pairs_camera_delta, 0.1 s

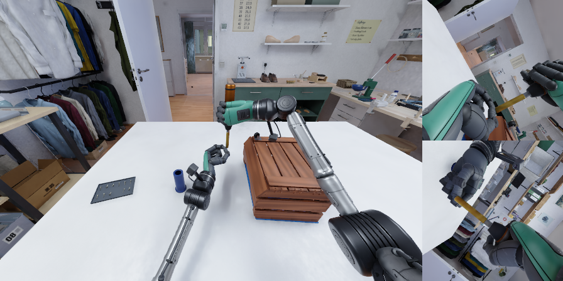R 32 -102 530, -50 -33 80, -84 41 -36, 0, tips 35 63 103, 20 37 68, 6 35 69, -9 32 65, -21 31 62. L 65 29 552, 84 -47 29, 50 44 -74, 0, tips 17 -43 105, 19 -50 107, 6 -45 63, -10 -43 56, -22 -42 51. Base. Head 0 23. Camera 1265, 0 -84 -55

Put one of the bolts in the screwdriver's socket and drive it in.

R: position x=+0 y=+1 z=+1 rotation rx=+0.6 ry=-0.1 rz=+0.4 thumb thumb_x=-1 thumb_y=+2 thumb_z=-1 index index_x=+0 index_y=+9 index_z=-13 middle middle_x=-1 middle_y=+11 middle_z=-10 ring ring_x=-2 ring_y=+10 ring_z=-13 little little_x=-1 little_y=+11 little_z=-15 | L: position x=+0 y=+3 z=+3 rotation rx=+0.5 ry=+0.3 rz=-0.4 thumb thumb_x=+2 thumb_y=-10 thumb_z=-6 index index_x=+2 index_y=+11 index_z=-8 middle middle_x=+0 middle_y=+0 middle_z=+0 ring ring_x=+0 ring_y=+0 ring_z=+0 little little_x=+0 little_y=+0 little_z=+0 | base forward=+0 left=+0 turn_left=+0.0
